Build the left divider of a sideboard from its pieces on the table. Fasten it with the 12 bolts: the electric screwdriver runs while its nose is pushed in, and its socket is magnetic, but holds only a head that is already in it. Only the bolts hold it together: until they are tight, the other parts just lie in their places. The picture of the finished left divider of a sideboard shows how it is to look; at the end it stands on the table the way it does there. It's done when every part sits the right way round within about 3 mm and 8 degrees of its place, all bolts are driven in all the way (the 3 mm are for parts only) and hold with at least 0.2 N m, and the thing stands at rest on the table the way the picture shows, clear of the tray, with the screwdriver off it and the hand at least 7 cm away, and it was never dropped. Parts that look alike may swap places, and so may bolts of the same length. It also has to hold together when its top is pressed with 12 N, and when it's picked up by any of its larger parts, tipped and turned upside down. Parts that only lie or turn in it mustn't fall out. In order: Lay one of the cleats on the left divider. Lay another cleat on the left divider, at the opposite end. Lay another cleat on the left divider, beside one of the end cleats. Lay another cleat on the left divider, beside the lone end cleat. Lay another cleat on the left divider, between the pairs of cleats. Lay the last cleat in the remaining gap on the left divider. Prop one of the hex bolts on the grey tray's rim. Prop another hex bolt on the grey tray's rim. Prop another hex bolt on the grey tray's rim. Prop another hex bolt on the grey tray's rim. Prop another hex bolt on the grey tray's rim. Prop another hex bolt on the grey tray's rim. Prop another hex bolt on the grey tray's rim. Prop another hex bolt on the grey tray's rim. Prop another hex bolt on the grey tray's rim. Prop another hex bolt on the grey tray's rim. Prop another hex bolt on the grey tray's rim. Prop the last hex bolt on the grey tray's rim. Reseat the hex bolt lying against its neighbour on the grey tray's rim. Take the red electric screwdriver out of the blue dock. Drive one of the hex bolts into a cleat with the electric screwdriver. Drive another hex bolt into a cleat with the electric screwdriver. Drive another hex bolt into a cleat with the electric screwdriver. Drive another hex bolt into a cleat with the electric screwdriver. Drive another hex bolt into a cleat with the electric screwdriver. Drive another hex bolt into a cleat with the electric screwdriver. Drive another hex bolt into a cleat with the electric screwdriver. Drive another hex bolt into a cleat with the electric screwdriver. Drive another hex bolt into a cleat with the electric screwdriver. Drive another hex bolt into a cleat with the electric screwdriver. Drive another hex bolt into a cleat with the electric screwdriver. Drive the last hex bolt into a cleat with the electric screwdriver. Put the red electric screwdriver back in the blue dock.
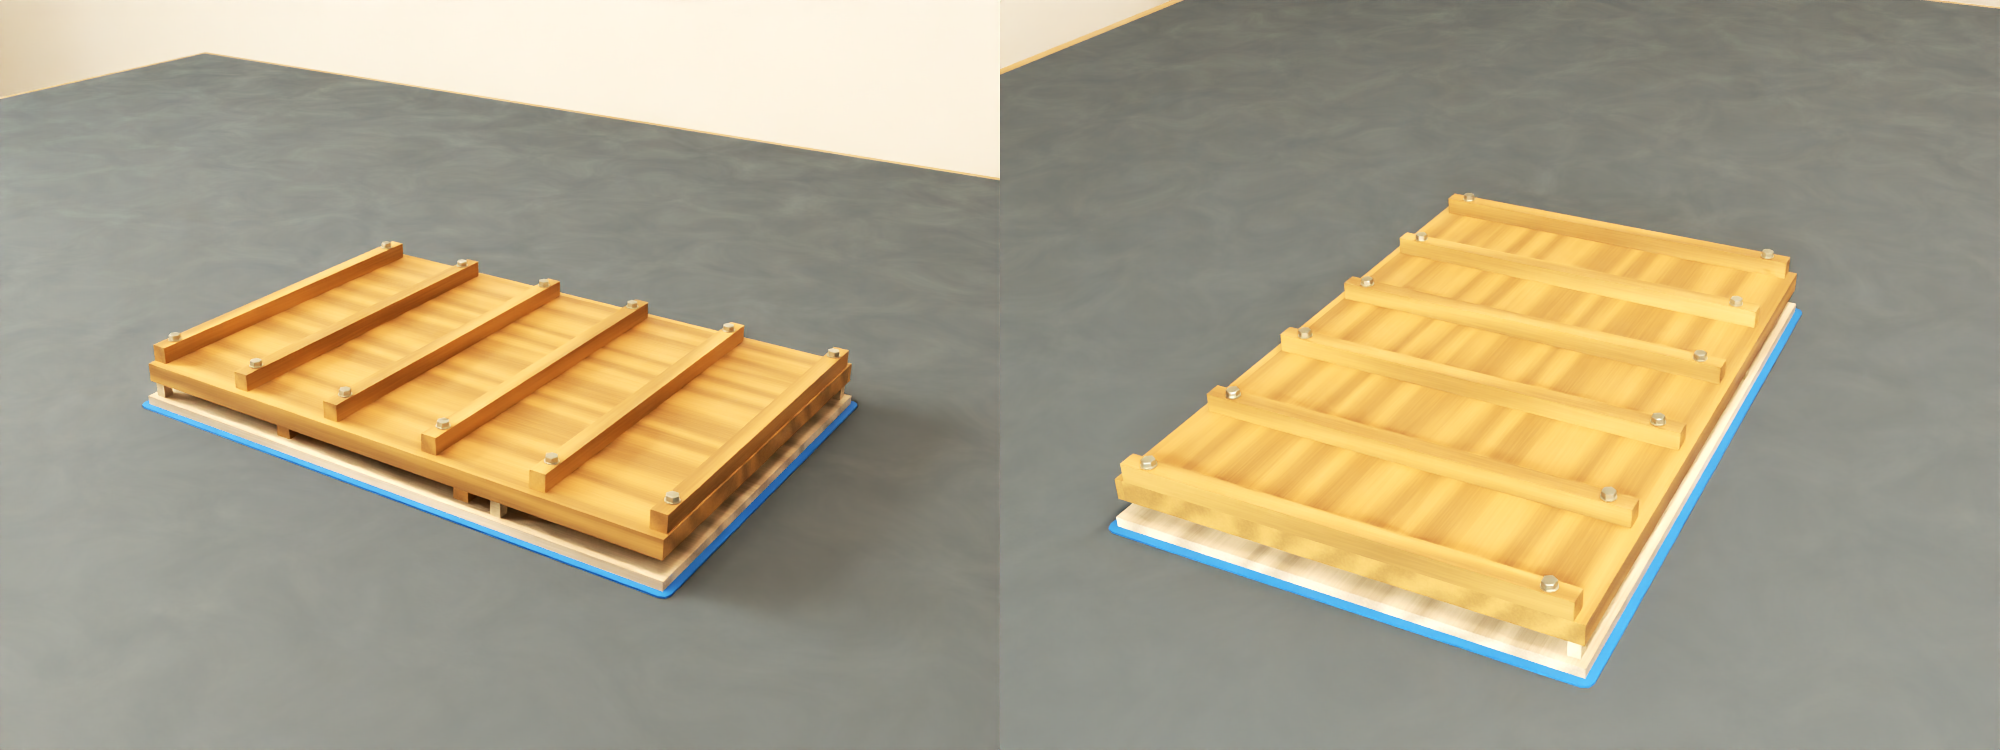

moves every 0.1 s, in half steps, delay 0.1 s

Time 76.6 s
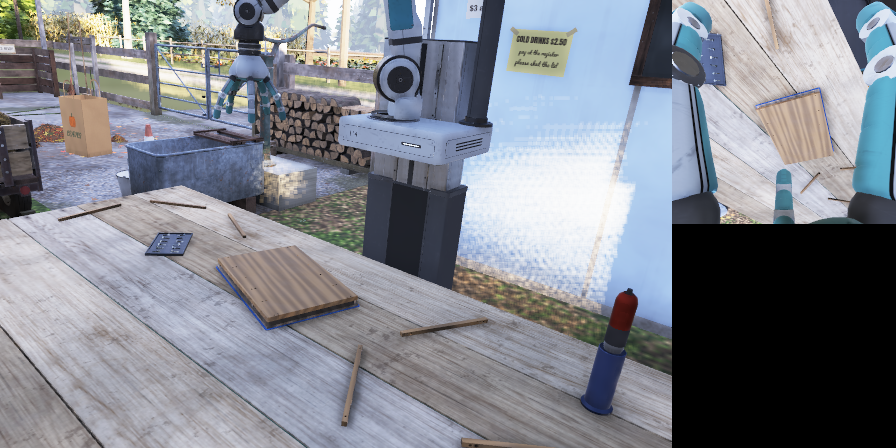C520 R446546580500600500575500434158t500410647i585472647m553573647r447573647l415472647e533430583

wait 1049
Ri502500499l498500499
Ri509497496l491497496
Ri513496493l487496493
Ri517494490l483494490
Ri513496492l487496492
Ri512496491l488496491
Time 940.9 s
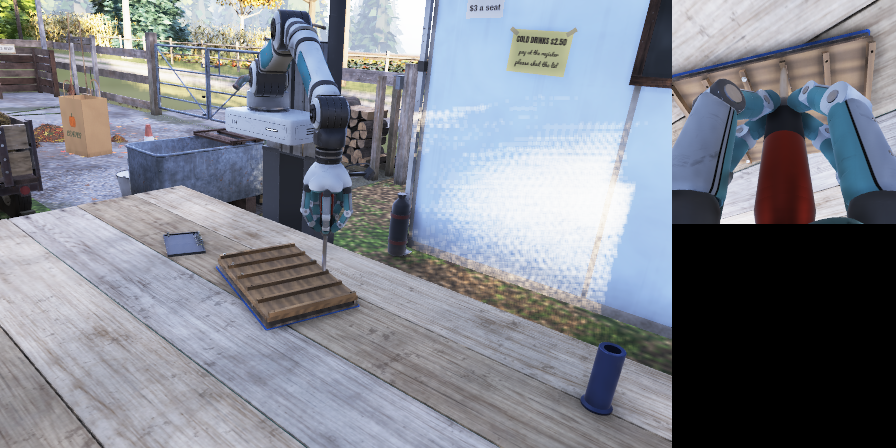C520 R502597506501600501441502419020t500481646i518494645m510514645r490514645l483494646e472492594

Rt503519488l525501484
Rt503519488
Rt503519488
R498504505t503519488i472518475l526502484
R498494505t503519488r516476479
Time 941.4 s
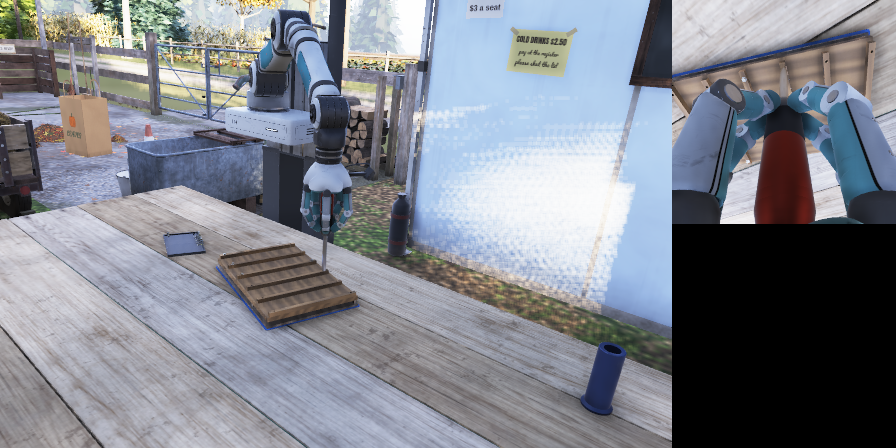C520 R502597506501600501441501419020t500481646i518494645m510515645r489514645l483494646e472492594

R498484507t503519488
R498480507t503519488i472517476
R488464508502502499500t503519488i473517477
R467450514504504492500t503519488i472517476m484478482
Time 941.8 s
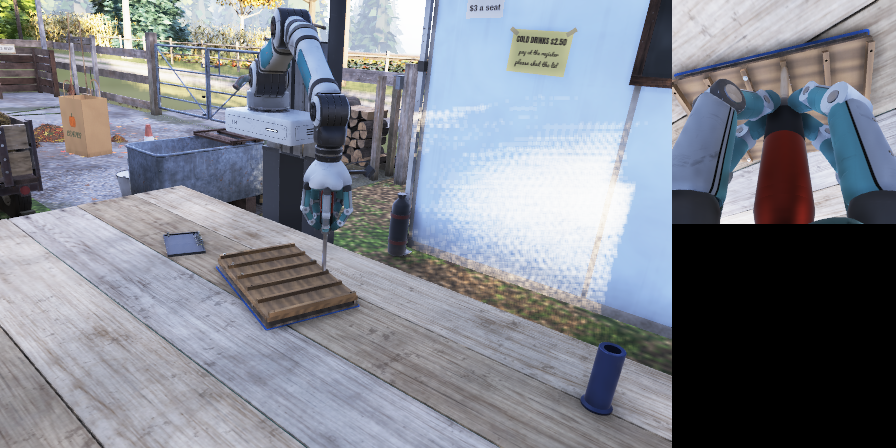C520 R502595506501600501441502419020t500481645i518495645m510515645r489514645l483494646e472491595

R439458519508508487500t503519488l526503484
R412478528513512483500t503519488r518477479l526504484
R398494535516514480500t503519488i473516477m485478482
R395502540516516478500t503519488
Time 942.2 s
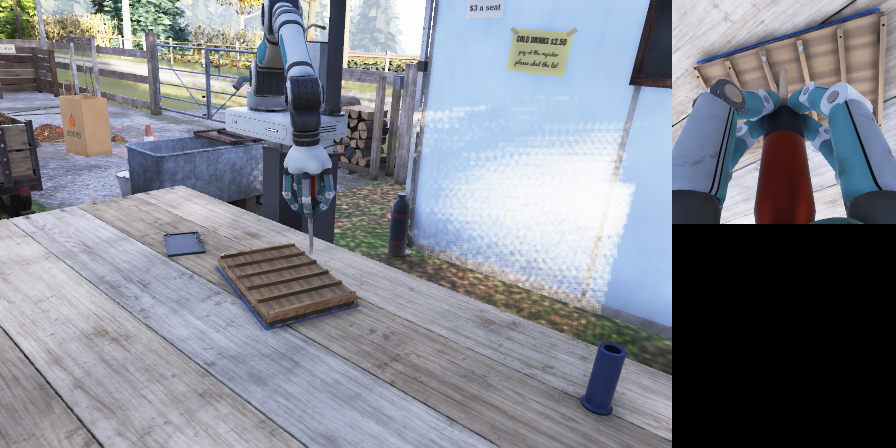C520 R489587510510599507437511423020t500481645i518495645m509515645r488514645l483493646e463483597

R397504539514518478500t503519488m486478482r518477480l525504484
R399504539511520477500t503519488l525505484
R400504541509522478500t503519488i473515478
R401506544509522478500t503519488
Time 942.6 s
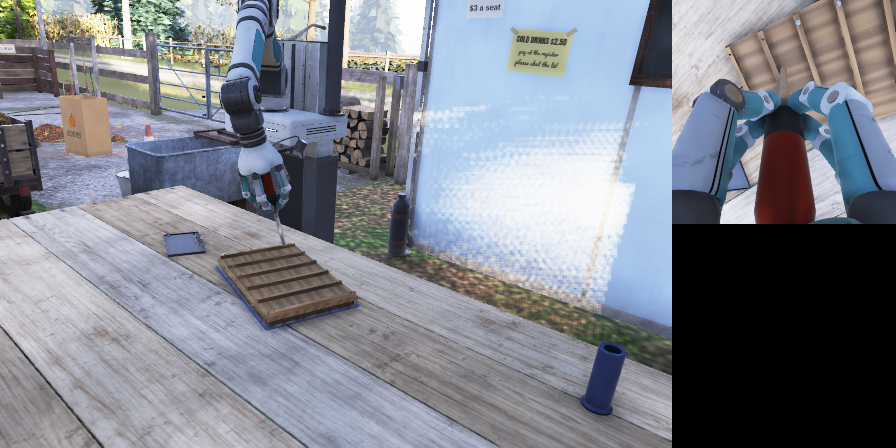C520 R467589518528595514431530434020t500481645i518495645m510515645r489514645l483493646e448478598

R402506548507524478500t503519488
R404508552505526477500t503519488i473515477
R405510556505526477500t503519488
R406514558503526478500t503519488m486477482
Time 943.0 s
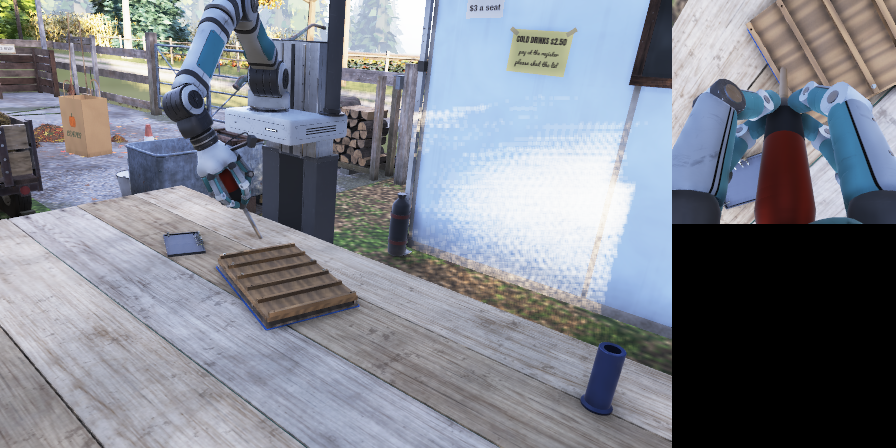C520 R446591528547588512427546450020t500481645i518495645m510515645r489514645l483494646e433475602

R409516561501530478500t503519488l525506484
R414518563501532478500t502519488
R417516566501532478500t502519488
R418516570499534479500t502519489i473514478
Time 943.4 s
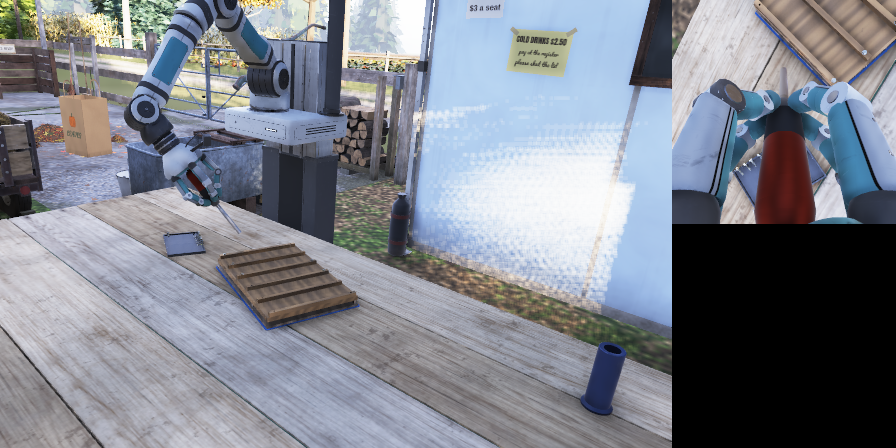C520 R426594540563578500426559467020t500481645i518495645m510515645r489514645l483494646e417475607

R421514573497536480500t502519489
R422514575495538480500t502519489r518477480
R425514578495540480500t502518488m487478483r518478480
R428516586494540481500t502518489i474514479m488479485l524506485
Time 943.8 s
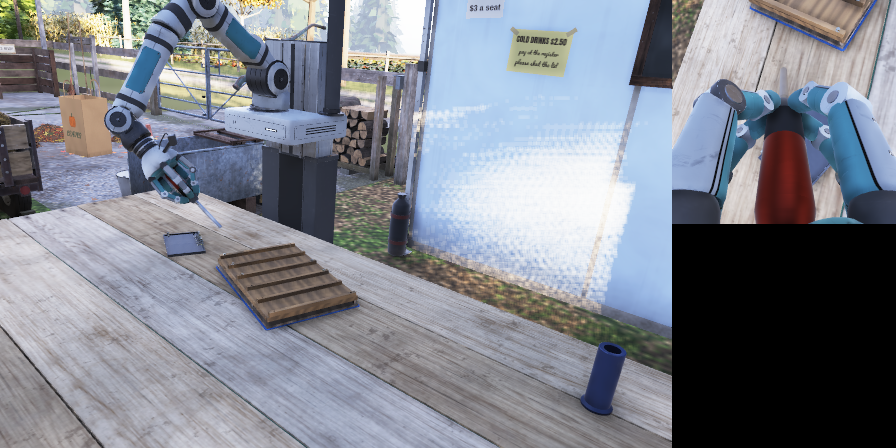C520 R409598555572567480431571486020t500481646i518495645m510515645r489514645l483494646e402475616

R432516591494542481500t502518489r518478481
R434516592492546482500t502518489m487478484
R441516592492550484500t502517489
R447516592490552484500t502517489r517478481l523506485
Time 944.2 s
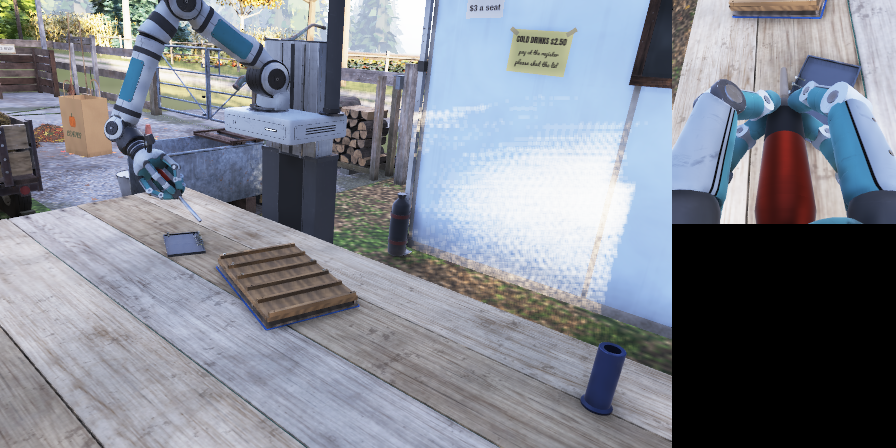C520 R393601573570554453440580504020t500482646i518495645m510515645r489514645l483494646e387477630

R451516591489552487500t502517489i475513480
R454516589492552488500t502517489
R463522576492546490500t502518489i473514479m487478483l524506485
R473538556496534493500t502518489i473514478r518478480
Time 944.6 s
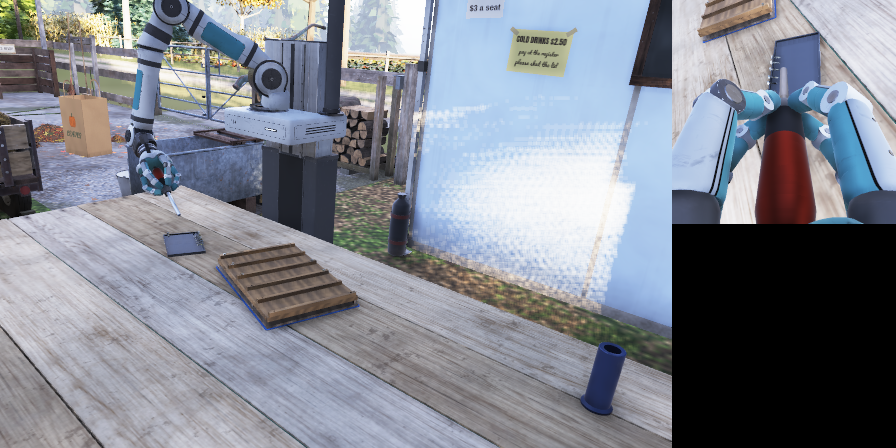C520 R381605592550543425454587519020t500481645i518495645m510515645r489514645l483494646e376480648

R482548534498522494500t502518489l524506484
R491548516500510494500t502518489i473514479
R498536505501504496500t502518489i474513479
R501518502t502518489
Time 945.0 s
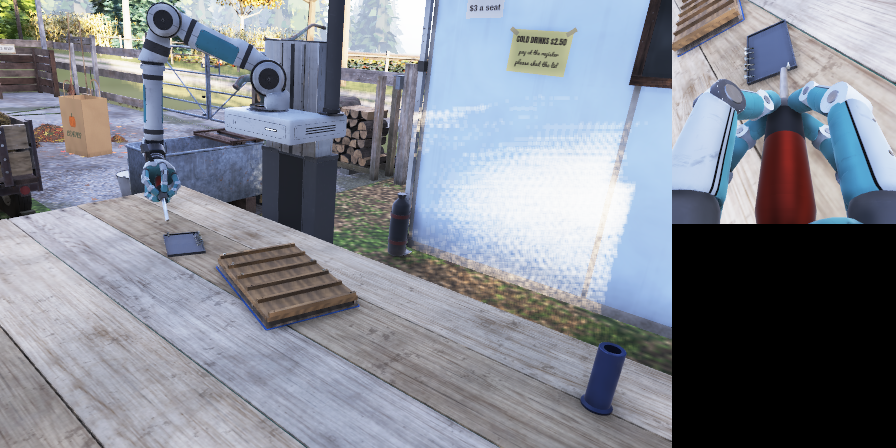C520 R376613601537538416463590524020t500481645i518495645m510515645r489514645l483494646e368490657

Rt502518489l524506485
Rt502518489i473514478
Rt502518489
Rt502518489i474513479
Rt502518489
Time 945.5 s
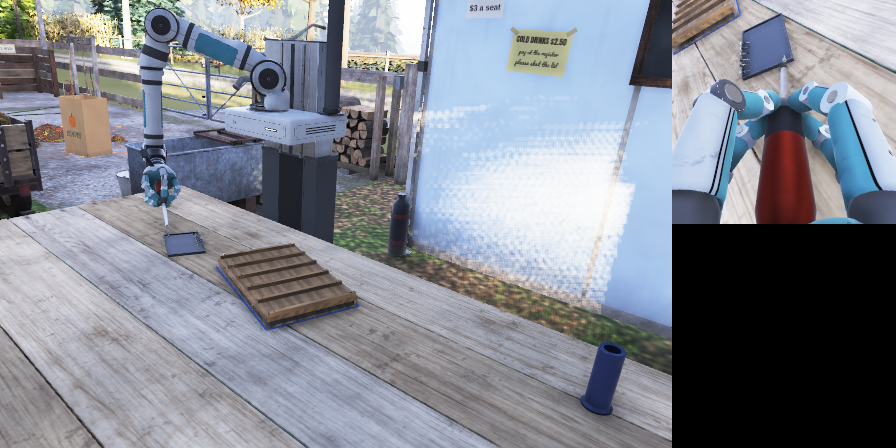C520 R376617601537538415464590525020t500481645i518495645m510515645r489514645l483494646e367493657

Rt502518489
Rt502518489i473513479l524507485
Rt502518489
Rt502518489
Rt502518489i474513479
Rt502518489
Rt502518489
Rt502518489
Rt502518489
Rt502518489
Rt502518489
Rt502518489
Rt502518489
Rt502518489
Rt502518489
Rt502518489
Rt502518489l524506484
Rt502518489
Rt502518489
Rt502518489
Rt502518489m487478483
Rt502518489
Rt502518489
Rt502518489
Rt502518489
R504498494t502518489
R509500482t502518489
R510502480t502518489
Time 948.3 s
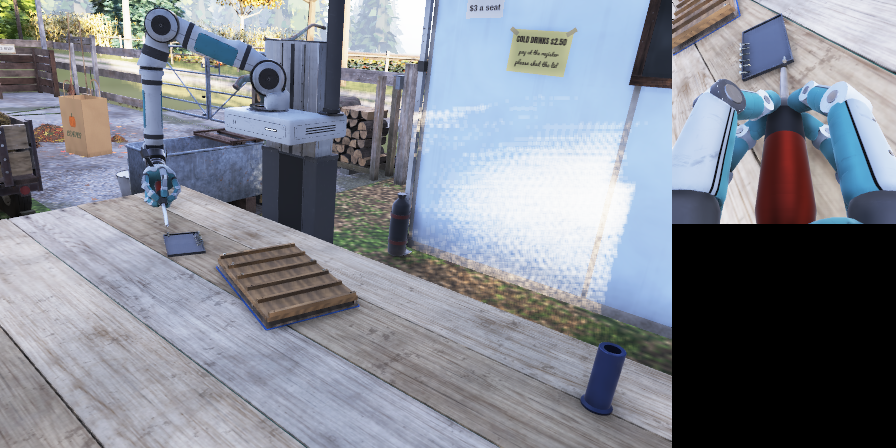C520 R376617600537538415464590525020t500481645i518495645m510515645r490514645l483494646e367493656

R509500484t502518489
R505500490t502518489
R504498492t502518489
R502498495t502518489
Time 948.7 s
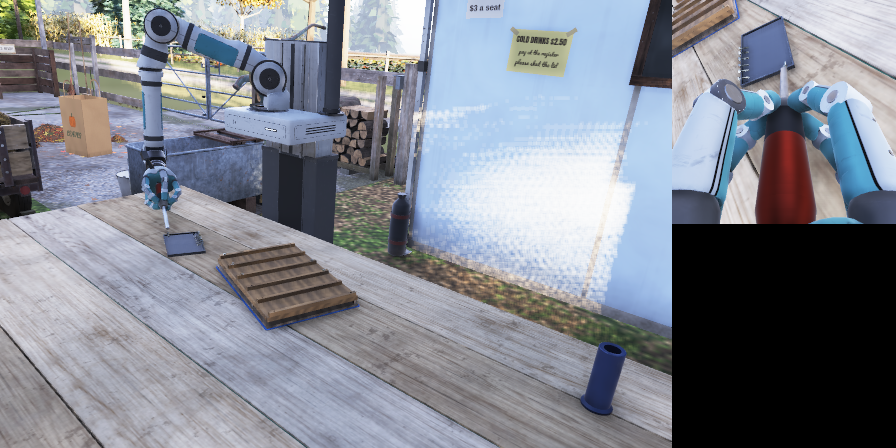C520 R377618596537538415464590525020t500481645i518495645m510515645r490514645l483494646e367493653

R503498497t502518489
Rt502518489
R502498499t502518489
Rt502518489
Rt502518489
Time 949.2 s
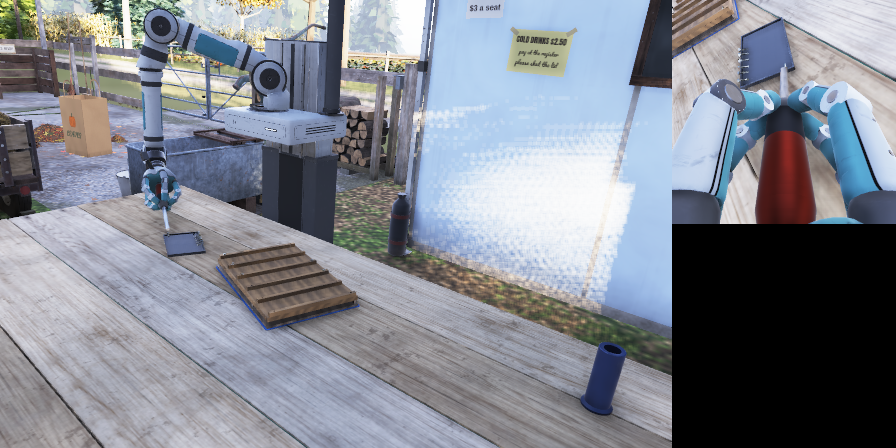C520 R378618595537538415464590525020t500481645i518495645m510515645r490514645l483494646e368493652

R501498502t502518489
Rt502518489
Rt502518489
Rt502518489
Rt502518489
Rt502518489r518477480
Rt502518489
Rt502518489l525507484
Rt502518489
Rt502518489
R502500499t502518489
R503502497t502518489
Rt502518489m487478484
R503500497t502518489
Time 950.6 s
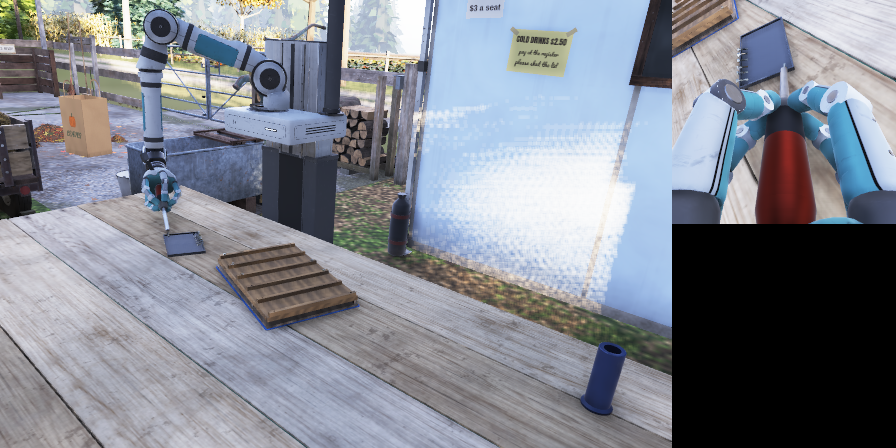C520 R378619595537538415464590525020t500481645i518495645m511515645r490514645l483495646e367494651

R503500497t502518489
R503500497t502518489i474513480
R501500497t502518489
R501502497t502518489
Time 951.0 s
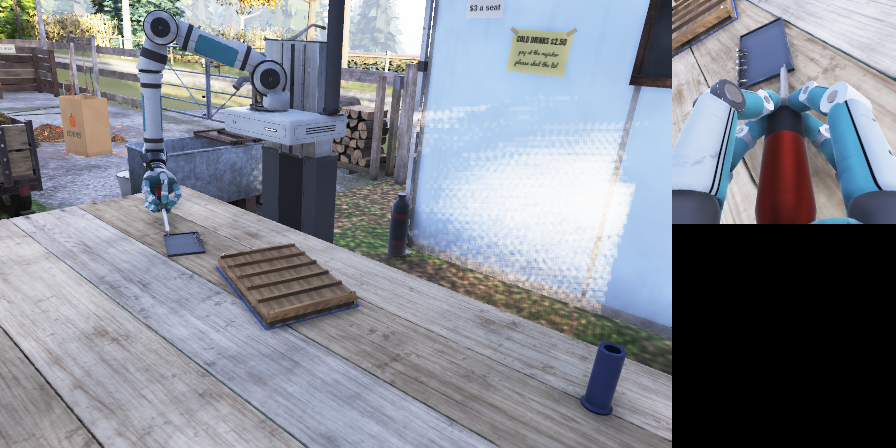C520 R378619594537538415464590525020t500481645i518495645m511515645r490514645l483495646e367494650

Rt502518489
R504500499t502518489
Rt502518489
R502498499t502518489
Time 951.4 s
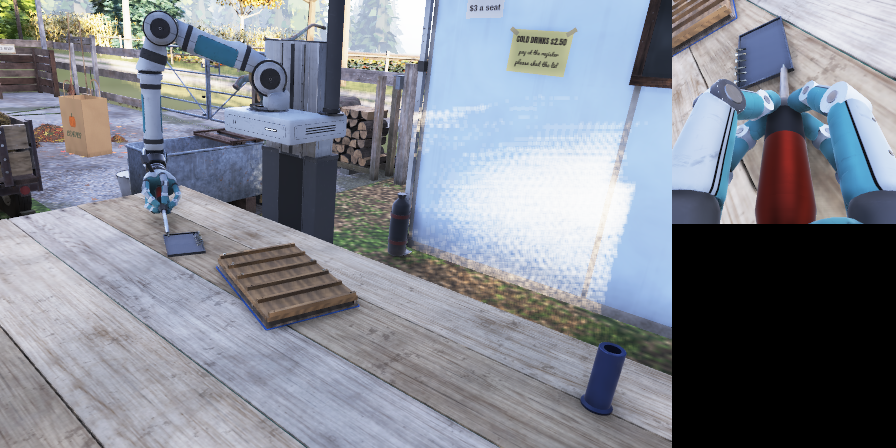C520 R379620593537538415464590525020t500481645i518495645m511515645r490514645l483495646e367495650

R502500499t502518489
R501500497t502518489
Rt502518489
Rt502518489
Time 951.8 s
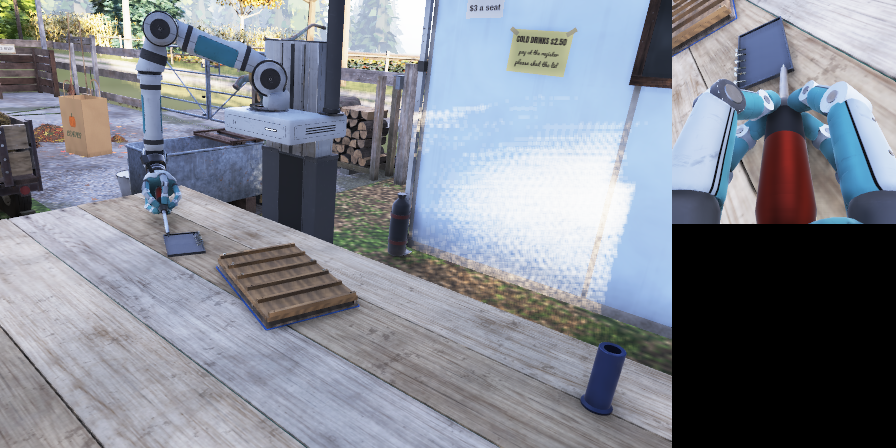C520 R379620593537538415464590525020t500481645i518494645m511515645r490514645l483495646e367495649

Rt502518489
Rt502518489
Rt502518489
Rt502518489
Rt502518489
Rt502518489
Rt502518489
R504500499t502518489
R505502496t502518489
R504504494t502518489
R506504492t502518489
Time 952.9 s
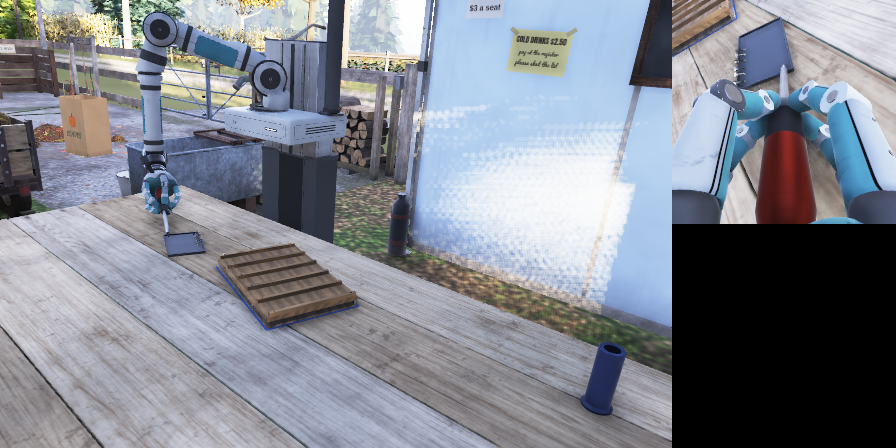C520 R379620593537538415464590524020t500481645i518494645m511515645r490514645l483494646e367496649

Rt502518489
R504502494t502518489i474514480m487479484
Rt502518489l525506484
R505500496t502518489r517477480
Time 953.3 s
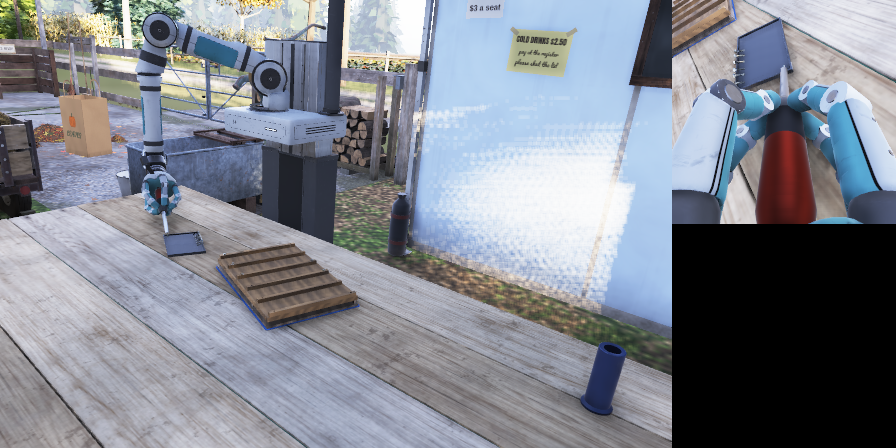C520 R379621592537537415464590524020t500481645i518494646m511514645r490514645l483495646e367496649

R504498501t502518489
R503496503t502518489
R502492506t502518489
R502486506t502518489
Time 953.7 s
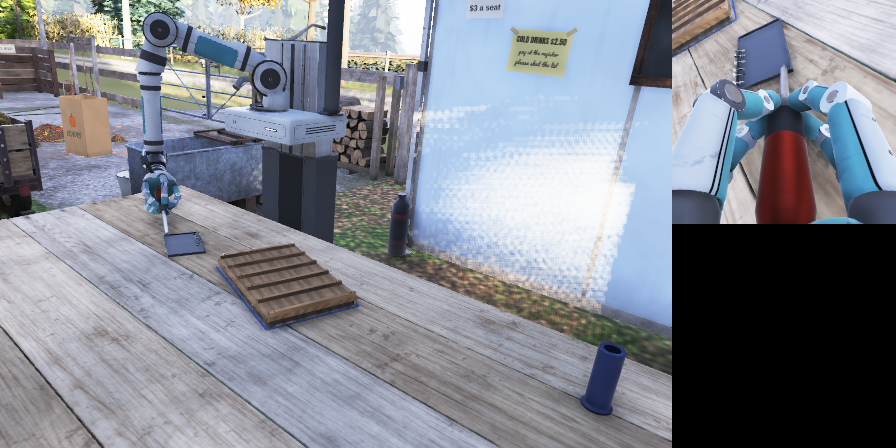C520 R378620592537537415464590524020t500481645i518494646m511514645r490514645l483495646e367496649

R501478508t502518489
R499472509t502518489
R498470507t502518489
R498470505t502517489
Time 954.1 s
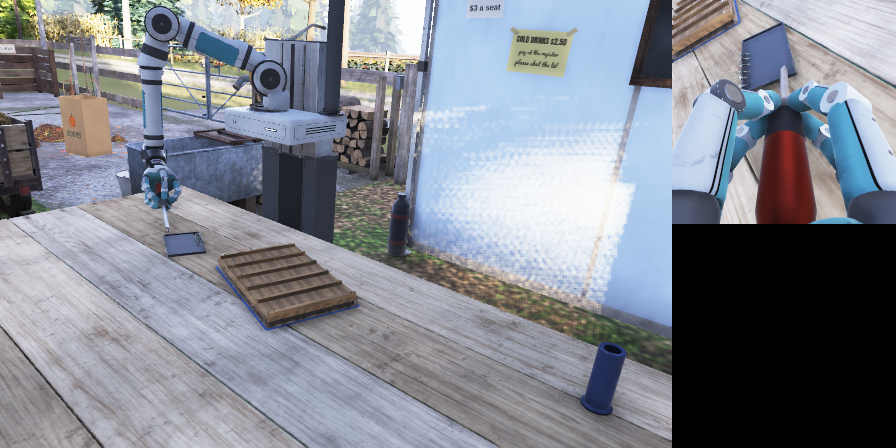C520 R378616594537538415464590525020t500481645i518494646m511515645r490514645l483495646e369492650

R499478504t502517489
Rt502518489
Rt502518489i474514479
Rt502518489r517476479l525506483
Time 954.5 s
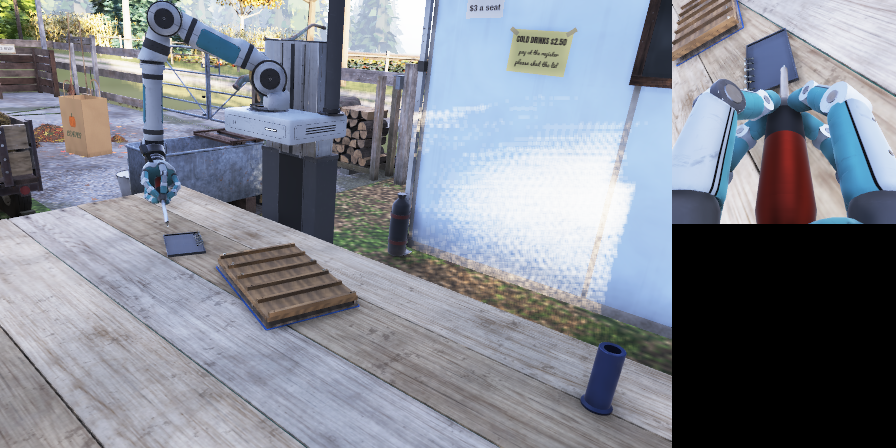C520 R378612594537538415464590525020t500481645i518494646m511515645r490514645l483495646e370488652

Rt502518489
Rt502518489
Rt502518489
Rt502518489
Rt502518489
Rt502518489
Rt502518489
Rt502518489
Rt502518489
Rt502518489
Rt502518489
Rt502518489
Rt502518489
R502492499500498500500t502518489m486479484
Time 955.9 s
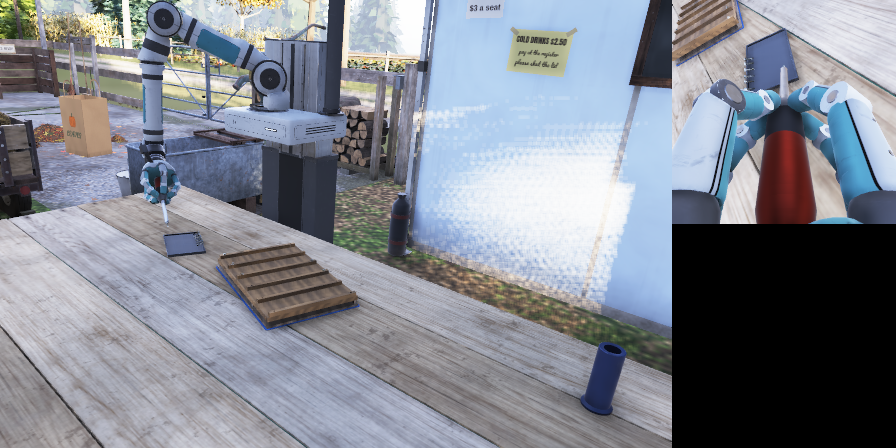C520 R378612594537538415464590525020t500481645i518494646m511515645r490514645l483494646e370488652

R506466487503488503500t502518489
R515442470509476508500t502518489
R534444444515458512500t502518489m487479484
R553458425522446514500t502518489i473514479
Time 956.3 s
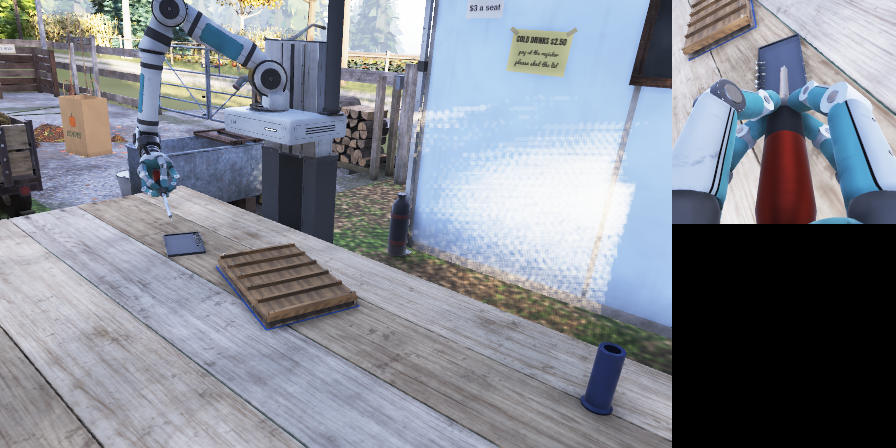C520 R379606591544542420460588524020t500481645i518495646m510515645r489514645l483494646e375481648

R564466415522442516500t502518489
R569468417521444518500t502518489
R573468422518450521500t502518489i474514479
R576468425517454524500t502518489r518477479
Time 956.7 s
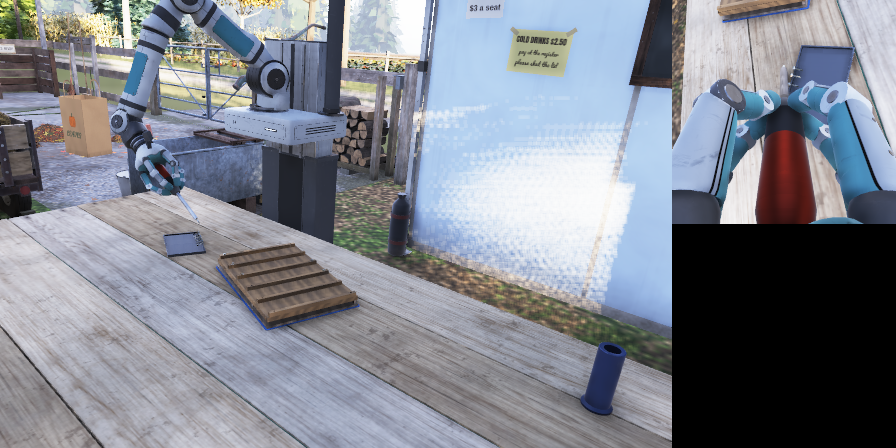C520 R395598572566561456438577515020t500481645i518495646m510515645r489514645l483494646e391472632

R582470430515456525500t502518489
R586472430513458525500t502518489
R588474436509460527500t502518489
R591476444507462527500t502518489l525507483
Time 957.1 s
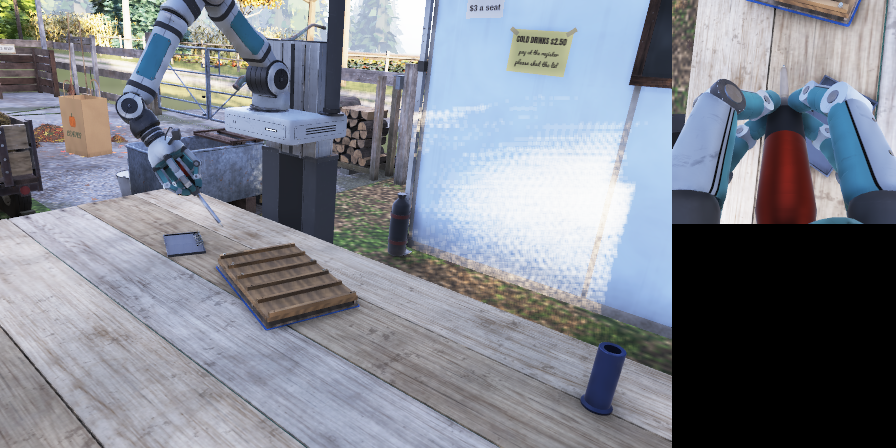C520 R411594559563575483424565502020t500481645i518495646m511515645r490514645l483494646e409466620

R596478448505466528500t502518489
R599480449503468528500t502518489i473513479
R602480457501470527500t502518489
R602482463499472528500t502518489
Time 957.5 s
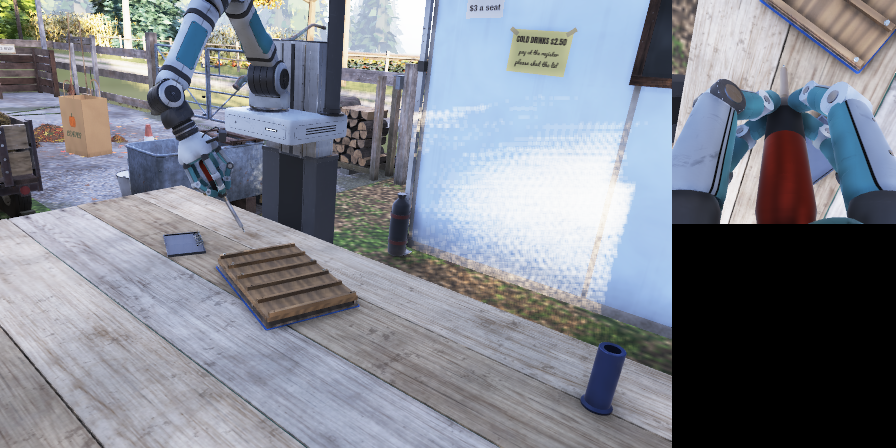C520 R435590545545589504413545480020t500481645i518495646m511515645r490514645l483494646e426463614

R604484469496472527500t502518489i474513479
R605486468494474527500t502518489
R607488472492476526500t502518489
R606488476489476525500t502518489i473513479
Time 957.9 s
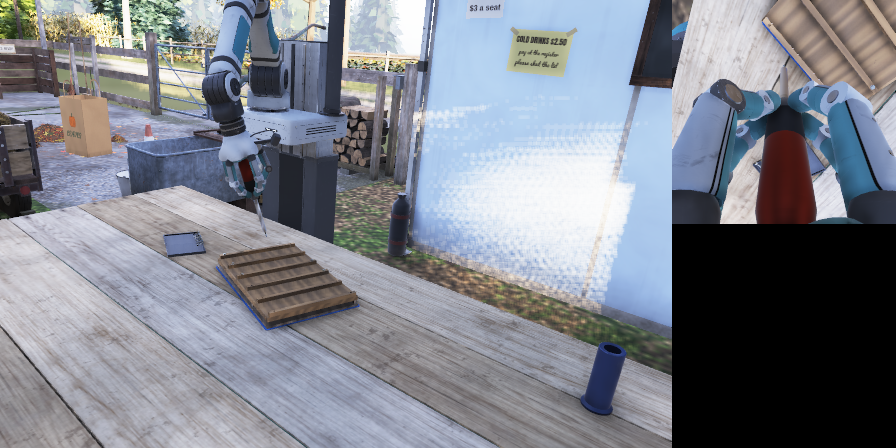C520 R457587538524597509412525460020t500481645i518495646m511515645r490514645l483494646e443462612

R607488480488476525500t502518489
R605490481487480523500t502518489
R585500488489484517500t502518489i474513479
R555508494492490509500t502518489
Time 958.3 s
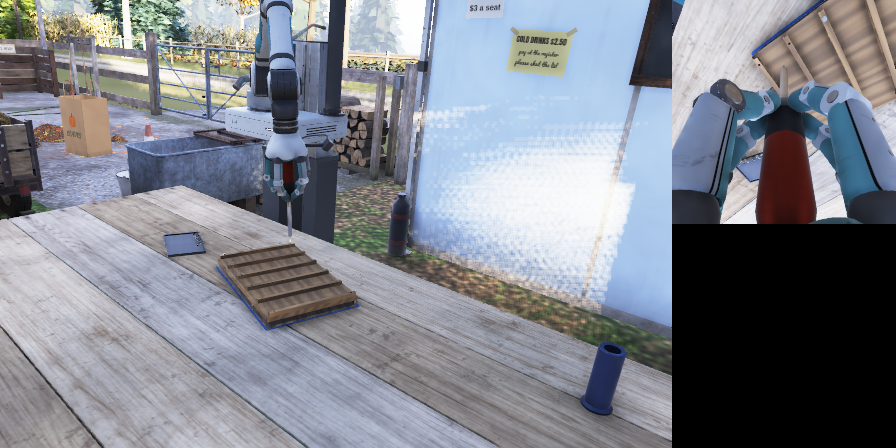C520 R480586533504600503417505445020t500481645i518495646m511515645r490514645l483494646e458463612

R527508497495494504500t502518489
R513504500t502518489
Rt502518489
R503496503500500500500t502518489i473513479
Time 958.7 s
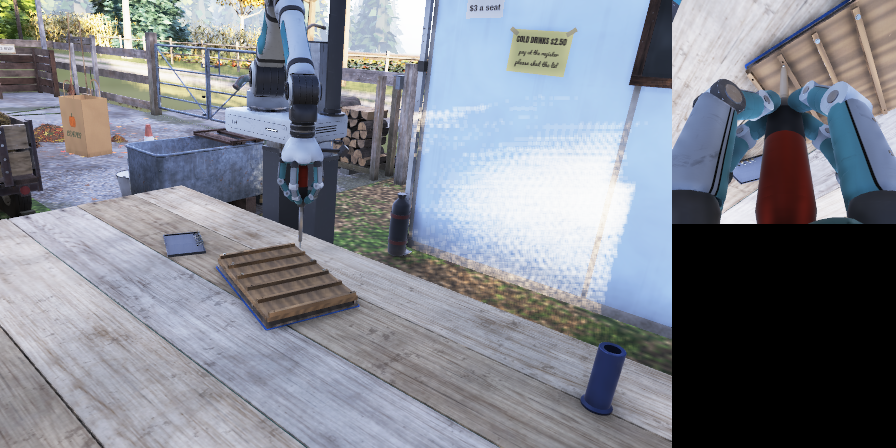C520 R486588532501600500419501441020t500481645i518495646m511515645r490514645l483494646e463465612

Rt502518489
Rt502518489
Rt502518489i474513479
Rt502518489
Rt502518489
Rt502518489i473513479
Rt502518489
Rt502518489
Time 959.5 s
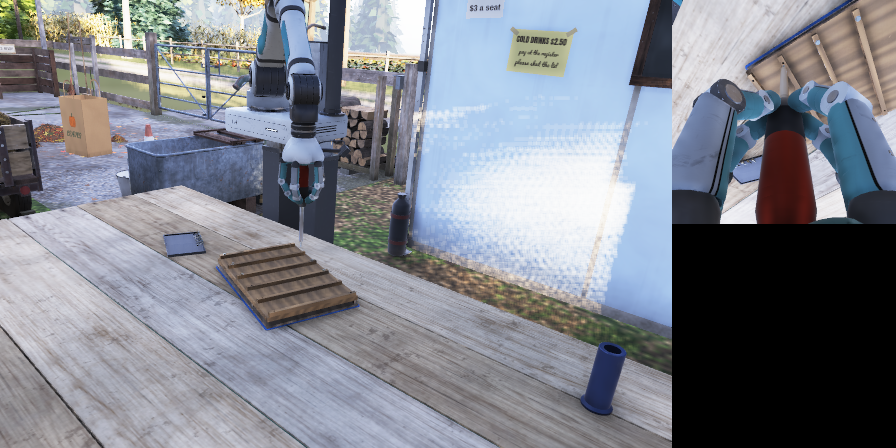C520 R486588532501600500419501441020t500481645i518495646m511515645r490514645l483494646e463465611

Rt502518489i474513479
Rt502518489
Rt502518489l525508483
Rt502518489i473513479
Rt502518489
Rt502518489
Rt502518489
R501500502t502518489i474513479
R501504504t502518489
R499508504t502518489
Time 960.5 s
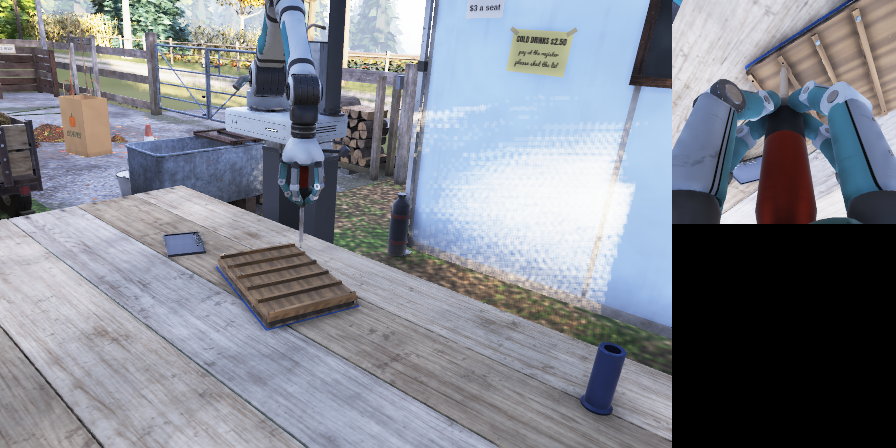C520 R486589532501600500419501441020t500481645i518495646m511515645r490514645l483495646e463465611

R499510504t502518489i473513479
R499510504t502518489
R499510504t502518489
R499508504t502518489
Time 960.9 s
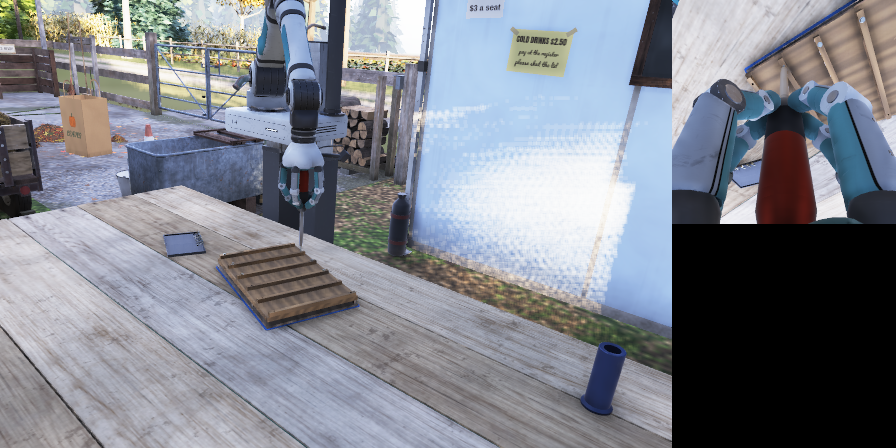C520 R486591532501600500419501441020t500481645i518495646m511515645r490514645l483495646e464466610

Rt502518489
Rt502518489
R501496502t502518489
Rt502517489
Rt502517489i474513479
Rt502518489
R499500503t502518489i473513478
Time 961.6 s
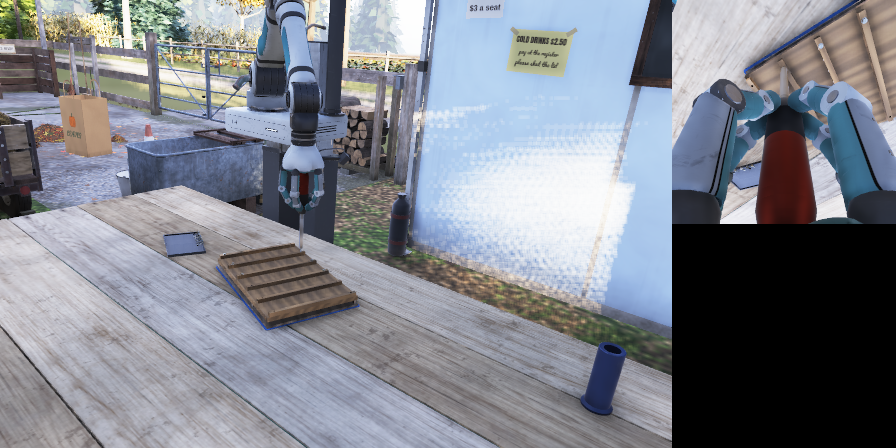C520 R486593532501600500419501441020t500481645i518495646m511515645r490514645l483495646e464467610

R501504502t502518489i472513478r518476479
R501506502t502518489i473513479
R499506503t502518489
R499506504t502518489
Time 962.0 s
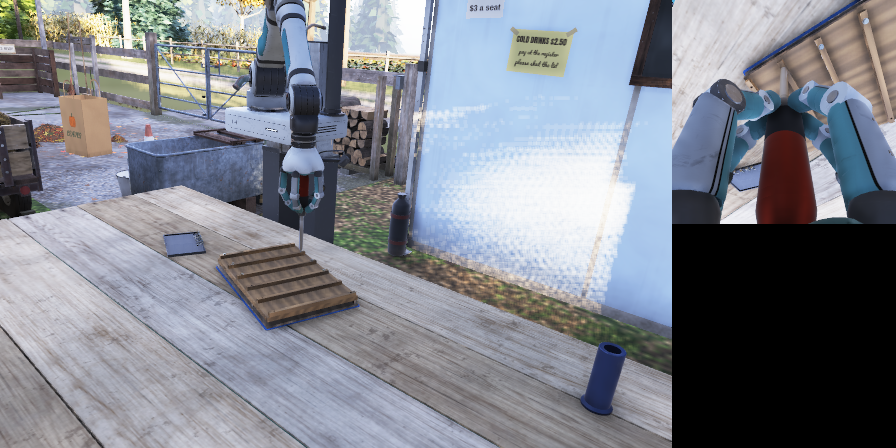C520 R486594532501600500419501441020t500481645i518495646m511515645r490514645l483495646e464467609

R499508504t502518489
Rt502518489i473513478
Rt502518489
Rt502518489
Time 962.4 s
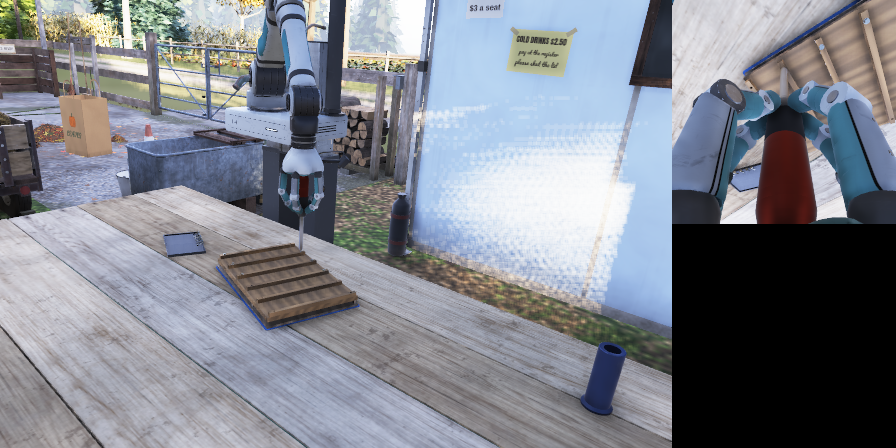C520 R486595532501600500419501441020t500482645i518495646m511515645r490514645l483495646e464468609

R499506503t502518489i473513479
Rt502518489
R499506503500500500500t502518489
Rt502518489
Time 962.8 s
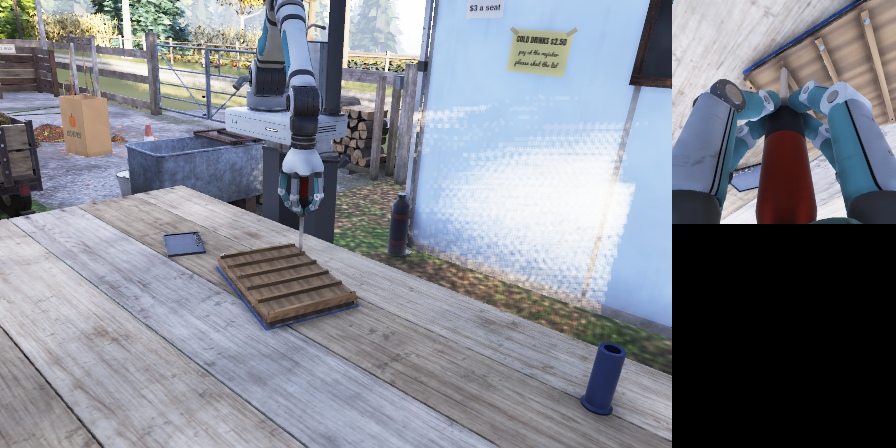C520 R486595532501600500419501441020t500481645i518495646m511515645r490514645l483494646e464468609

Rt502518489
R499506504t502518489
Rt502518489
R499508504t502518489
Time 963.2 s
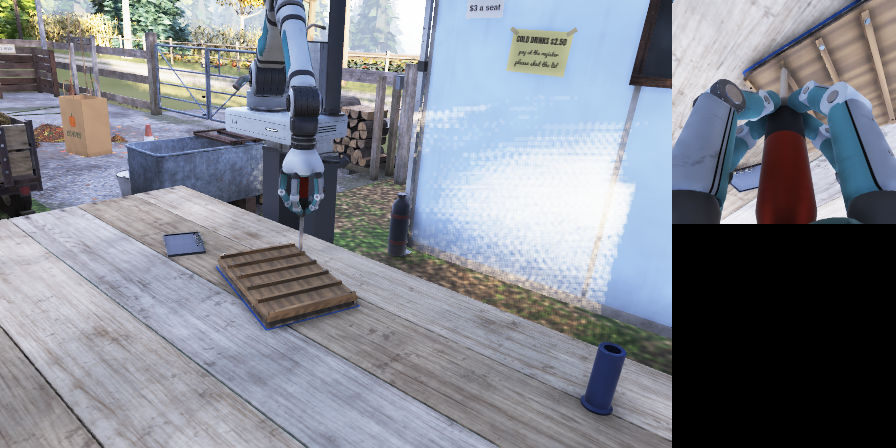C520 R486595532501600500419501441020t500482645i518495646m511515645r490514645l483495646e464468609

Rt502518489
Rt502518489
R499506503t502518489
Rt502518489
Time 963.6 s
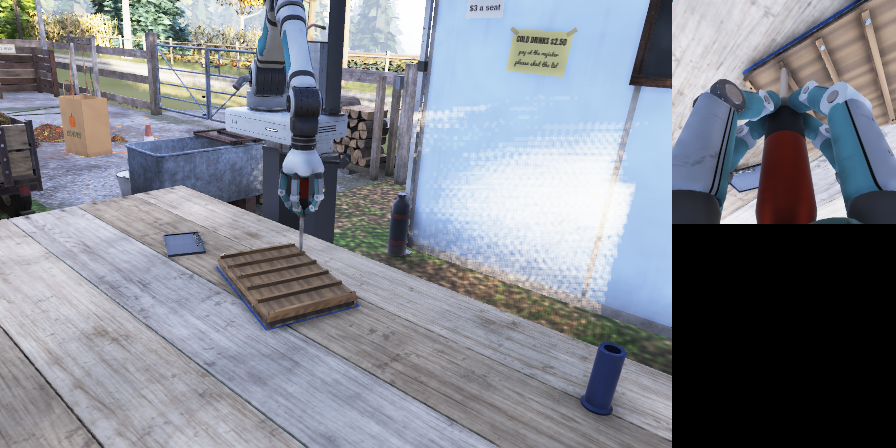C520 R486595532501600500419501441020t500482645i518495646m511515645r490514645l483495646e464468608

R499508503t502518489
Rt502518489
R499508504t502518489
Rt502518489
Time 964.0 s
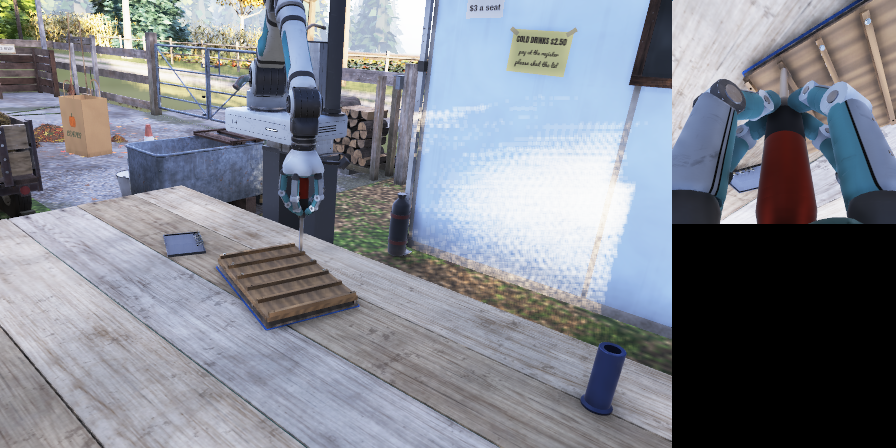C520 R486596532501600500419501441020t500482645i518495646m511515645r490514645l483494646e464468608

R499508503t502518489i473513478
R499508503t502518489
Rt502518489
R499508504t502518489
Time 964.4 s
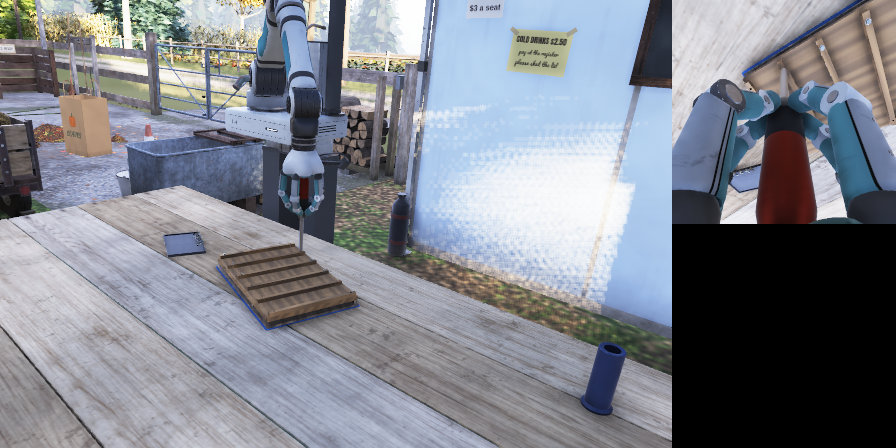C520 R486596532501600500419501441020t500482645i518495645m511515645r490514645l483494646e464469608

Rt502518489i473512479
R499508504t502518489
Rt502518489
R499510503t502518489i472513478
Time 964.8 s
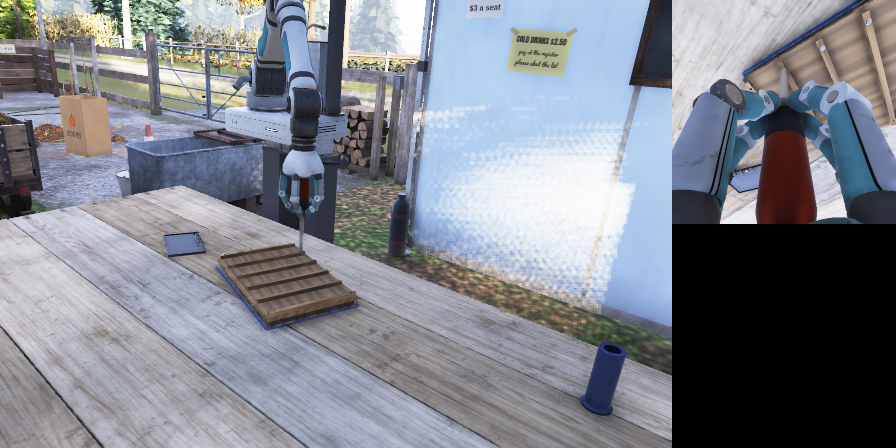C520 R486596532501600500419501441020t500482645i518494645m511515645r490514645l483495646e464469608

Rt502518489
Rt502518489
Rt502518489i473512479
Rt502518489
